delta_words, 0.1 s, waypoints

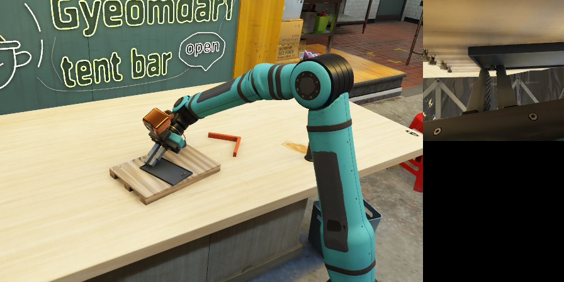R -157 677 1097, -49 57 -66, 85 14 -51, 10. Base. Camera 725, 3 47 88, 100 -7 0

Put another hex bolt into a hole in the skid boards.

R left 1 close 10 B500499500
